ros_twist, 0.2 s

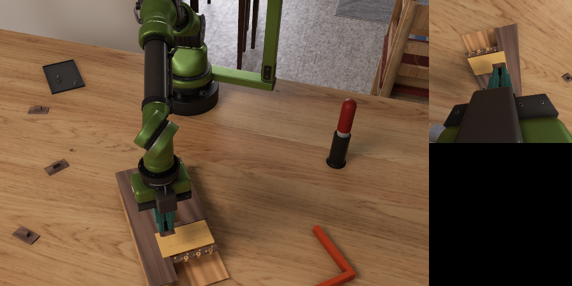R 523 140 124, -1 -1 -100, 59 -80 0, 7. Camera 1050 395 856, -70 -21 -68, -29 96 1

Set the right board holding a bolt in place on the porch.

twist: {linear: {x: 0.112, y: 0.129, z: -0.083}, angular: {x: 0.00, y: -0.01, z: 0.09}}
gripper: {position: 0.000}
